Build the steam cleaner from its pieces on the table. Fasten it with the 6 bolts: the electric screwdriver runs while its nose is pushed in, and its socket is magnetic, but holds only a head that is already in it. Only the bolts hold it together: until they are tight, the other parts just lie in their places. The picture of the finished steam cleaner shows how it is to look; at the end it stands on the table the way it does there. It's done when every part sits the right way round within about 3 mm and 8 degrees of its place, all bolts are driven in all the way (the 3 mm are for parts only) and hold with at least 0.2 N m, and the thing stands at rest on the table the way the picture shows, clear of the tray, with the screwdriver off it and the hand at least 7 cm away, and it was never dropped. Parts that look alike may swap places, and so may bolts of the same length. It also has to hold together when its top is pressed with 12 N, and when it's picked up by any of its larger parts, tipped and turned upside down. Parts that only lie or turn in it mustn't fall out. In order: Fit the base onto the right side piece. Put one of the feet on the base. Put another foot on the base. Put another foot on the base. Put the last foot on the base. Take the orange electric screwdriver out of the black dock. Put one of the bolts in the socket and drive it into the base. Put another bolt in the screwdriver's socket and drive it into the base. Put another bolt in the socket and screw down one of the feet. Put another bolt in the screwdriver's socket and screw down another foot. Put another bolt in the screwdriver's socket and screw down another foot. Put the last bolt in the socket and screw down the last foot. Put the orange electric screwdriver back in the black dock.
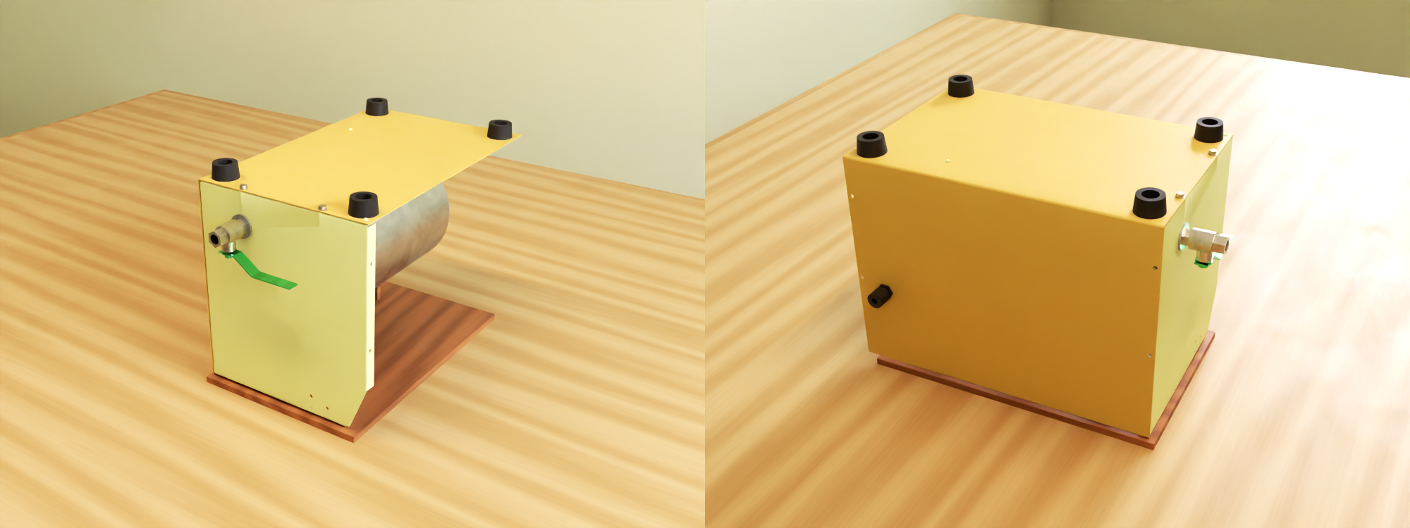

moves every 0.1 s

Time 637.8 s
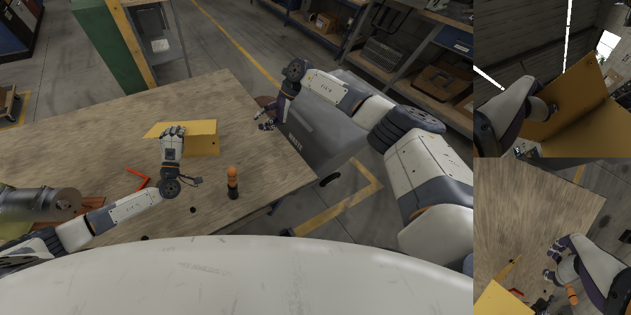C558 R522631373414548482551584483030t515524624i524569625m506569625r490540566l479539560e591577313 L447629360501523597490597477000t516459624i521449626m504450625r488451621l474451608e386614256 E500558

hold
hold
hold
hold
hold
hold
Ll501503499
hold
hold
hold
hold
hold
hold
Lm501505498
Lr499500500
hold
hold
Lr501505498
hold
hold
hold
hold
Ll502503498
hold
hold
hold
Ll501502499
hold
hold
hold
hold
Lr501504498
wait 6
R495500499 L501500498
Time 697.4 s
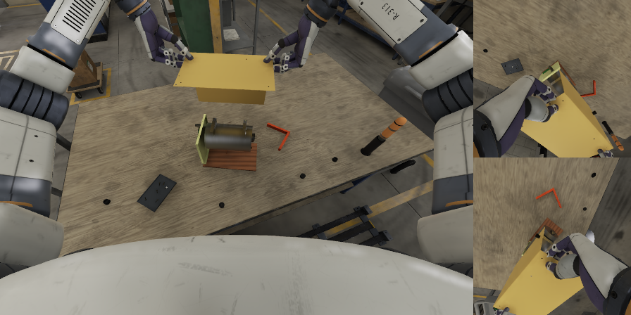C558 R523573376413550507549587495000t516542623i527550625m506552624r490543556l478542551e600552312 L464573380586550494550413496000t515458623i524449625m506449625r490457556l478458551e402559313 E500558

R500525503501500498500t503530484 L499525505502501500500m498524482
R499536504502501498500i494485494 L499537507
R499543504t504529485i495482492 L499543508502501501500
R500547503501501499500i497480491 L499546506
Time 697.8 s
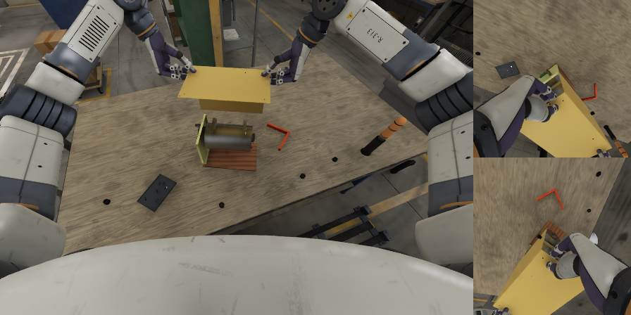C558 R522584377414550509550586496000t514543623i520553626m506552624r490543556l478542551e601559311 L464584382587550494549413494000t515458623i524449625m506449625r490457556l478458551e401566312 E500558

R501548501501501500500t504529485i498479490 L499546502502501501500m498523483
R500549498i496482492m498475481 L498545498i494519490
R499548496 L498544496
R499545496i496483492 L497542496500500502500m498523482e496516492
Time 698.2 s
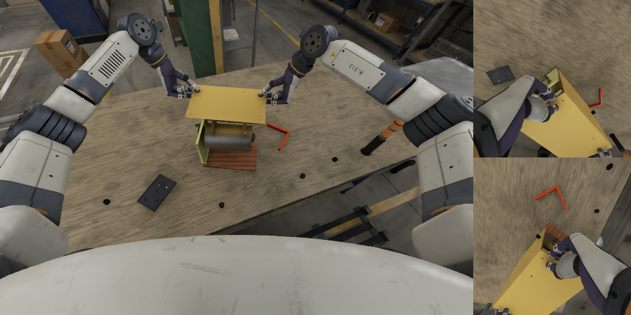C558 R522606378414549511549587497000t515542623i523552626m506552624r490543556l478542551e602568309 L463605383586550494550414492000t515458623i524449625m506449625r490457556l478458551e400575309 E500558

R499540497501500499500 L498539496
R499535497500500500500 L498533497
R500528497i495485493 L498527497
R499522497500500499500 L499520498501500501500
